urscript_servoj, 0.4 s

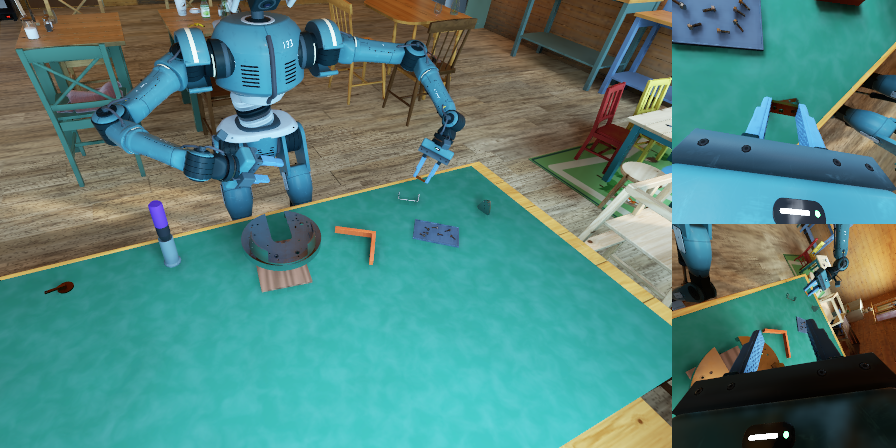R joints 70 50 -73 88 -39 72 35, 460 -118 276, -23 87 -43, 31 49 82, 60. L joints 76 77 -100 81 -56 60 -62, 437 427 107, 13 -49 -86, -79 -58 21, 35. Torso joints 417. Base. Camera 1315 -380 876, -66 36 -66, 44 90 6
servoj([1.2270, 0.8809, -1.2776, 1.5281, -0.6889, 1.2606, 0.6134]) # right
rq_move(116) # right
servoj([1.3221, 1.3461, -1.7401, 1.4097, -0.9743, 1.0550, -1.0881]) # left
rq_move(174) # left
set_torso([0.417])
set_base([0.000, 0.000, 0.0000])

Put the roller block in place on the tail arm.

servoj([1.1138, 0.7714, -1.2196, 1.4479, -0.5148, 1.2077, 0.5713]) # right
servoj([1.3183, 1.3583, -1.7453, 1.5912, -0.7497, 0.9262, -1.0889]) # left
rq_move(254) # left
set_torso([0.418])
